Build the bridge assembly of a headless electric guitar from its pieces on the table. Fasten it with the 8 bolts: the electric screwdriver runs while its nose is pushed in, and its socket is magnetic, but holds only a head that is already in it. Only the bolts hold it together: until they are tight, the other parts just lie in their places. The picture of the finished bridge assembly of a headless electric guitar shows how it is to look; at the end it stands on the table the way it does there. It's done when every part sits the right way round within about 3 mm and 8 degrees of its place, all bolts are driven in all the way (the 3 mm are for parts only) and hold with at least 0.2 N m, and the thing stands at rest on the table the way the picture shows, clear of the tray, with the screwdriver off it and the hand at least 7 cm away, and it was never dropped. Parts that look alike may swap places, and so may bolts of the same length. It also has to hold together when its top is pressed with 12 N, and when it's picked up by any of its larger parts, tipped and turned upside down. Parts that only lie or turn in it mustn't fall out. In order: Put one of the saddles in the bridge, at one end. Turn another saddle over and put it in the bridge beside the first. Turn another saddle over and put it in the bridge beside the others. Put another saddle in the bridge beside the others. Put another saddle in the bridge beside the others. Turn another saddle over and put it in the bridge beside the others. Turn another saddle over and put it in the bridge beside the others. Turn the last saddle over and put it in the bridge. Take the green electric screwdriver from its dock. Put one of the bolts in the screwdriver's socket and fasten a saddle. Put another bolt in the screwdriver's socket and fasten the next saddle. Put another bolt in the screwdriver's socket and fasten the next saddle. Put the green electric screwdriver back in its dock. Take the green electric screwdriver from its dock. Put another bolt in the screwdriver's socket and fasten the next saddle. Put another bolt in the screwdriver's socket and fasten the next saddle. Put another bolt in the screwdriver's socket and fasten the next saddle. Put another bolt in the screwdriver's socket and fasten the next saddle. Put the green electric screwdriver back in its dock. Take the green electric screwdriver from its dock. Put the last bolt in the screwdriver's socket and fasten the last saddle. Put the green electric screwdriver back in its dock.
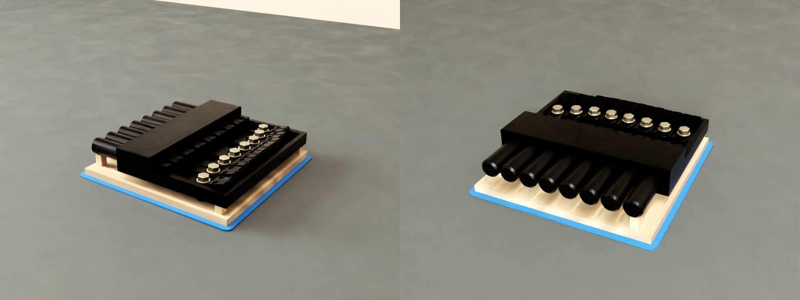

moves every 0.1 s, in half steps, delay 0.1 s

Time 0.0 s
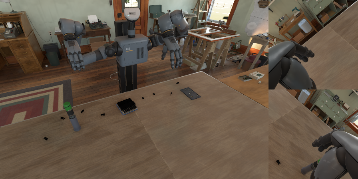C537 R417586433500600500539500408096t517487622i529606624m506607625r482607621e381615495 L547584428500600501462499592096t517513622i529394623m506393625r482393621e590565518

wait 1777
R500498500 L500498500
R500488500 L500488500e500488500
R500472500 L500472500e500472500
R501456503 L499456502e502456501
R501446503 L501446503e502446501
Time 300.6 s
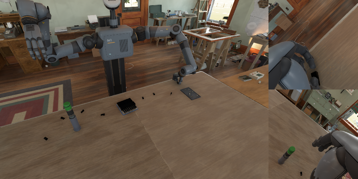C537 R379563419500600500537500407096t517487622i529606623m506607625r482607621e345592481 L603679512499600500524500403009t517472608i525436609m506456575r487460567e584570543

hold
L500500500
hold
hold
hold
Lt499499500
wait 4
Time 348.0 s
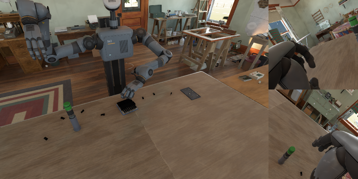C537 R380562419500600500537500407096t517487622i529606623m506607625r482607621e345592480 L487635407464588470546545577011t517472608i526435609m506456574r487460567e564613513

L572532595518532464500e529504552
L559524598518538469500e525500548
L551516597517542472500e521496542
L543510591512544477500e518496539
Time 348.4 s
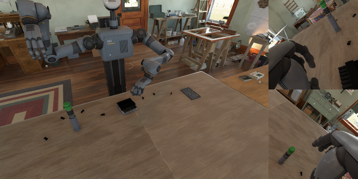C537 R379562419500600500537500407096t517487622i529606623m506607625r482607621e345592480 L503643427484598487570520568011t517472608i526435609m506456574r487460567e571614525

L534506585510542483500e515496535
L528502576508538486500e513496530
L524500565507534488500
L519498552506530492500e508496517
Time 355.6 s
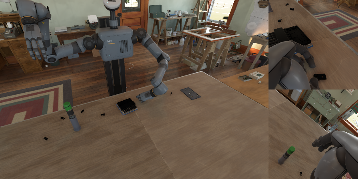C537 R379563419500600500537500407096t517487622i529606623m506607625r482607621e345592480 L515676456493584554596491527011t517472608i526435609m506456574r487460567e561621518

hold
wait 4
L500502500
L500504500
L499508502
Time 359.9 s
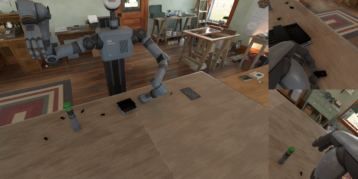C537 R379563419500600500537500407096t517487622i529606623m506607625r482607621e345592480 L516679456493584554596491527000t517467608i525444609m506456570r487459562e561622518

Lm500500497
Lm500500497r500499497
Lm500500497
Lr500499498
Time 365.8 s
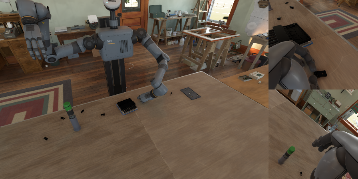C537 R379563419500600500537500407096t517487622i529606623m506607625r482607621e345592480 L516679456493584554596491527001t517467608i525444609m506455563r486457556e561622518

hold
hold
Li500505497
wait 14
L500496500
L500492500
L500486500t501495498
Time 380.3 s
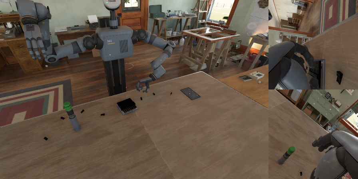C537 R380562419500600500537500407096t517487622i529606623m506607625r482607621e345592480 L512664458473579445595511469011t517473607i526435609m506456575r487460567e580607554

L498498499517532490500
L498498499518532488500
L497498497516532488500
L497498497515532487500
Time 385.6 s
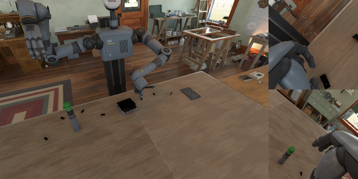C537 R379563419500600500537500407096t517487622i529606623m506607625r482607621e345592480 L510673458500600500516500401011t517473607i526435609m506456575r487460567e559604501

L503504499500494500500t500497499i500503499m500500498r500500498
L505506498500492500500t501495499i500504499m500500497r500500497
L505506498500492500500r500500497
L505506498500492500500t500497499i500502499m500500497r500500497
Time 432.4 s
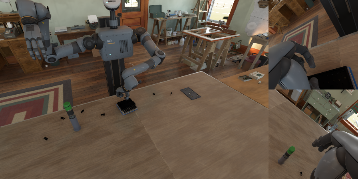C537 R379563419500600500537500407096t517487622i529606623m506607625r482607621e345592480 L480663443500600500577500436010t517472607i526435609m506456575r487460567e548605493

L577500530502462501500
L577500530500464500500
L577498530500464500500e566488573
L577498530502464501500
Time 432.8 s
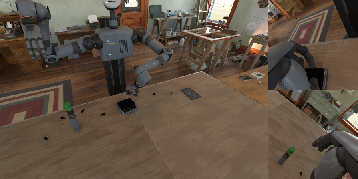C537 R379563419500600500537500407096t517487622i529606623m506607625r482607621e345592480 L497663449500600500591500459010t517472607i526435609m506456575r487460567e565605508

L577500530502464501500
L577502530500462500500
L575502529500462500500
L577502530502464501500
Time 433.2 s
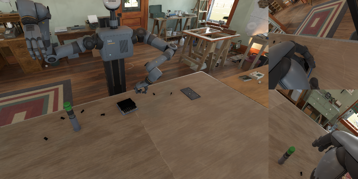C537 R379563419500600500537500407096t517487622i529606623m506607625r482607621e345592480 L513663456500600500599500486010t517472607i526435609m506456575r487460567e576602525

L577504530500464500500e529468574
L576512527500464500500
L575524529500464500500
L567534527500468500500
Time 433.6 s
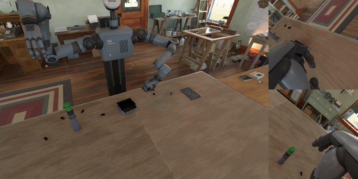C537 R379563419500600500537500407096t517487622i529606623m506607625r482607621e345592480 L529664462500600500599500513010t517472607i526435609m506456575r487460567e583596542

L551542523500476500500
L533540515500484500500
L515522506
L504506502
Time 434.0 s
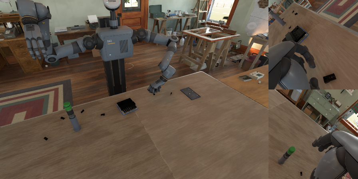C537 R380562419500600500537500407096t517487622i529606623m506607625r482607621e345592480 L540672467499600500595501532010t517472607i526435609m506456575r487460567e584594551

hold
hold
hold
hold
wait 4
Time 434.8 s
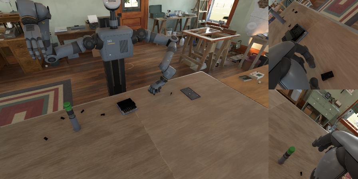C537 R379563419500600500537500407096t517487622i529606623m506607625r482607621e345592480 L540673467500600500595500532010t517472607i526435609m506456575r487460567e584595551

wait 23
L500502500508498501500
L500504500521498503500
L500506500529500504500
L501506498531500505500
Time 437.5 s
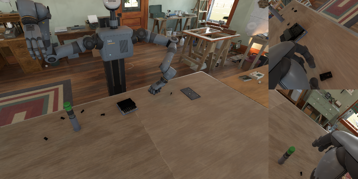C537 R379562419500600500537500407096t517487622i529606623m506607625r482607621e345592480 L540673468498600510594498533010t517472607i526435609m506456575r487460567e583596549

L501508498531500505500
L500508500531500505500
L500508500531500505500e486512452
L500510500531500505500
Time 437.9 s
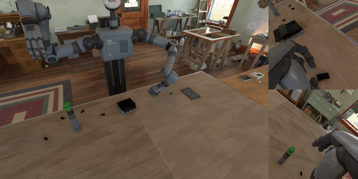C537 R379562419500600500537500407096t517487622i529606623m506607625r482607621e345592480 L540674468495595532595495532010t517472607i526435609m506456575r487460567e581600540

L500510500531500505500
L500510500531500505500
L500506500523500503500
hold
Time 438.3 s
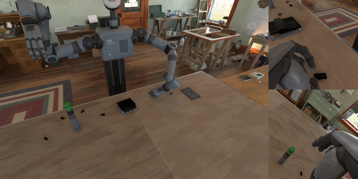C537 R379563419500600500537500407096t517487622i529606623m506607625r482607621e345592481 L540676468491585552595491530010t517472607i526435609m506456575r487460567e577603530

hold
hold
L500500500
hold
hold
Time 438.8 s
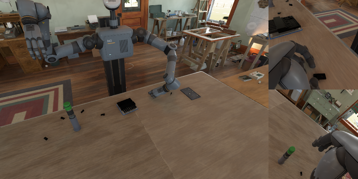C537 R379562419500600500537500407096t517487622i529606623m506607625r482607621e345592481 L540676469491584554595491530010t517472607i526435609m506456575r487460567e576604528

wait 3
L500502500
L500506500
L500508500
L500508500
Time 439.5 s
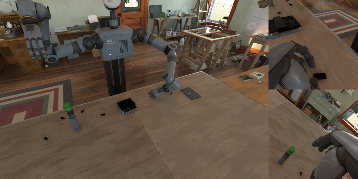C537 R379563419500600500537500407096t517487622i529606623m506607625r482607621e345592481 L540677469491584554595491530010t517472607i526435609m506456575r487460567e576604528

L500506500
L500506500
hold
L499504502
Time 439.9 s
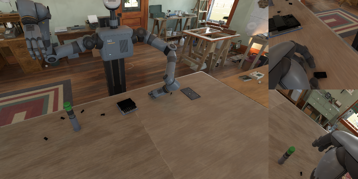C537 R379563419500600500537500407096t517487622i529606623m506607625r482607621e345592481 L540678468491584554595491530010t517472607i526435609m506456575r487460567e576605528

L499504502
L500504500
L500500500
hold
hold
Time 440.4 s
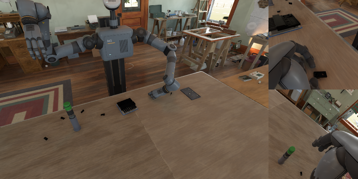C537 R379562419500600500537500407096t517487622i529606623m506607625r482607621e345592481 L540679469491584553595491530010t517472607i526435609m506456575r487460566e576605528

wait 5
Lr500500501
hold
hold
Lt500498500i500502500
Lt500495500i500505500
hold
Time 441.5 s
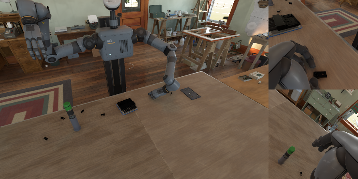C537 R379562419500600500537500407096t517487622i529606623m506607625r482607621e345592481 L540679469491584554595491530009t517472607i526436609m506456575r487460567e576605528

Li500505500
Li500505500
Li500505500
Lt500498500i500505500r500500499
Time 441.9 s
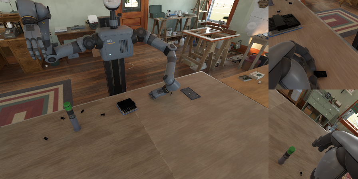C537 R379562419500600500537500407096t517487622i529606623m506607625r482607621e345592481 L540679469491584554595491530002t517467607i525442609m506456575r487460567e576605528

Lt500501500i500501500
L502500501t500499499i500502498m500500499
Lt501497498i500503497m500500497r500500497
Li500502498
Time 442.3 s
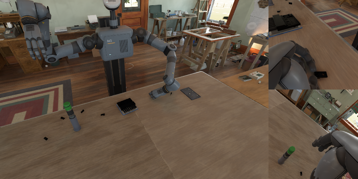C537 R379563419500600500537500407096t517487622i529606623m506607625r482607621e345592481 L540679469491584554595491530001t517468607i525444608m506456574r487460566e576605528

Lt501495499i500504499m500500497r500500497
Lm500500497r500500497
Lm500500497r500500497
Lt501495498m500500497r500500497
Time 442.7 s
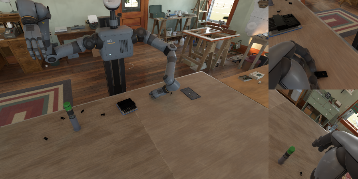C537 R379563419500600500537500407096t517487622i529606623m506607625r482607621e345592481 L540678469491584554595491530000t517467608i525445609m506456570r487460562e576605528

Lm500500497r500500497
Lm500500497
Lm500500497r500499498
Lm500500497r500499498
Lm500499498
Lm500499498r500499499
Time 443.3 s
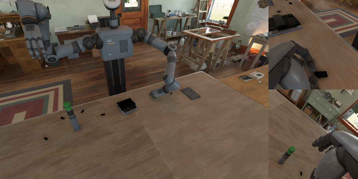C537 R379563419500600500537500407096t517487622i529606623m506607625r482607621e345592481 L540678469491584554595491530001t517467608i525445609m506456565r487459558e576605528

hold
Lr500499499
Lr500499499
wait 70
Li500503499
hold
hold
hold
hold
hold
hold
hold
hold
hold
hold
hold
hold
hold
hold
hold
hold
hold
hold
hold
hold
hold
hold
hold
hold
hold
hold
hold
hold
hold
L499498502
L499492502
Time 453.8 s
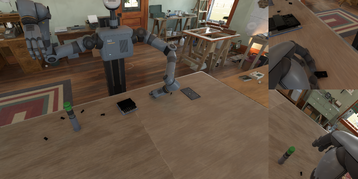C537 R379563419500600500537500407096t517487622i529606623m506607625r482607621e345592481 L540678469491584554595491530001t517467608i525444609m506455563r486457556e576605528

L499486502t501494497i500504498
L500480500i500505498
L500474500t500494497
L501468498
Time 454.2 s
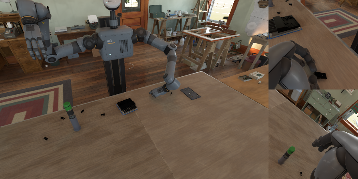C537 R379563419500600500537500407096t517487622i529606623m506607625r482607621e345592481 L540676469491584554595491530000t517466607i525444610m506455563r486457556e577604529

L500460496496500498500
L492452492490502498500t501495498
L489450486479502497500
L482454481469504497500
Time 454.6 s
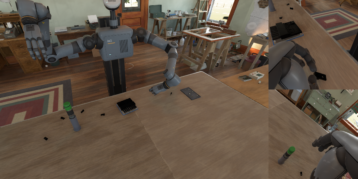C537 R380563419500600500537500407096t517487622i529606623m506607625r482607621e345592481 L539668468492586551595491530000t516466607i525444610m506455563r486457556e579600531

L481464478465504495500
L480474476463504495500
L483486475463504495500i499506496e509486524
L482496477464504497500
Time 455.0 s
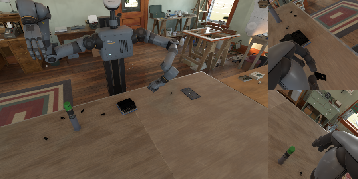C537 R379562419500600500537500407096t517487622i529606623m506607625r482607621e345592481 L536660463496596528596495529000t517466607i525444610m506455563r486457556e581596536

L481500478464504497500
L481500478462504496500
L481500478462504496500
L480500480464504497500
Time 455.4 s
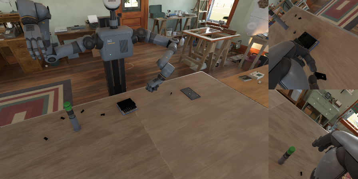C537 R379563419500600500537500407096t517487622i529606623m506607625r482607621e345592481 L532660457500600501596500527000t516466607i525444610m506455563r486457556e583595541

L482502481464504497500
L483502479461504498500
L484504477461504498500
L484504477463504499500t502495498
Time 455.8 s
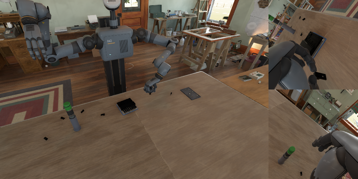C537 R379563419500600500537500407096t517487622i529606623m506607625r482607621e345592481 L528661452501597474597505524000t516466607i525444610m506455563r486457556e583597546

L482504477463504499500
L482502477463504499500e495514515
L482504477461504498500
L484510477461504498500
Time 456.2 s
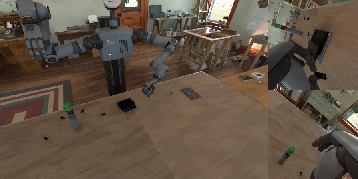C537 R379562419500600500537500407096t517487622i529606623m506607625r482607621e345592481 L524662446501586450598510519000t517466607i525444610m506455563r486457556e582600550

L483518479463504499500
L484522477463504499500
L487528479470502500500
L491532485476502500500
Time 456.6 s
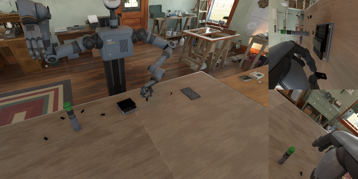C537 R379563419500600500537500407096t517487622i529606623m506607625r482607621e345592481 L521665440500569428598513513000t517466607i525444610m506455563r486457556e579607552

L494532493485502500500
L497526497
L498518499
hold
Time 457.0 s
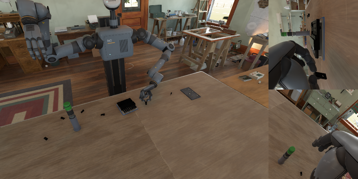C537 R379563419500600500537500407096t517487622i529606623m506607625r482607621e345592481 L519671437499560420598514510000t517466607i525444610m506455563r486457556e578611551

hold
hold
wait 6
L500502500
L500506500
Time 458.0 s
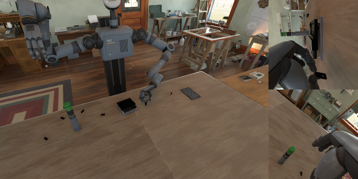C537 R379563419500600500537500407096t517487622i529606623m506607625r482607621e345592481 L519672437499560420598514510000t517466607i525444610m506455563r486457556e578611550

L500508500
L500506500
L500504500
L499504502
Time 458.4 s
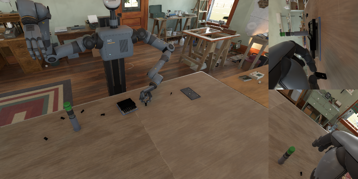C537 R379563419500600500537500407096t517487622i529606623m506607625r482607621e345592481 L519673437499560420598514510000t517466607i525444610m506455563r486457556e577611550

Lt501496499
L500502500
L500504500
L500504500t501495498
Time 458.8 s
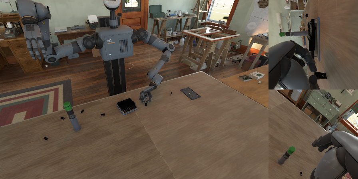C537 R379562419500600500537500407096t517487622i529606623m506607625r482607621e345592481 L519674437499560420598514510000t517467608i525445609m506455563r486457556e577611550

L500504500
L500500500
hold
hold
